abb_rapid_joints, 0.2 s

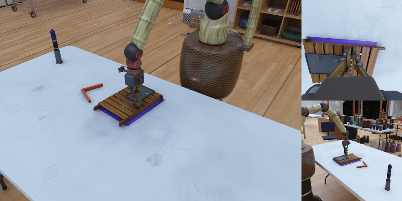R joints 12 29 38 79 0 33 -104, 615 -123 65, 0 0 -100, 100 4 0, 6. Torso joints 255. Base. Camera 1427 565 828, -66 -48 -58, -59 81 0
MoveAbsJ [11.9,29.3,38.1,79.4,0.0,33.1,-104.1], vmax, fine, tool0;
g_MoveTo 6.4;
Set_torso [254.8];
Set_base [0.0,0.0,0.0];

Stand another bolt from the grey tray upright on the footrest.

MoveAbsJ [11.9,29.5,38.4,79.4,0.2,32.2,-104.1], vmax, fine, tool0;
Set_base [0.2,0.1,0.0];
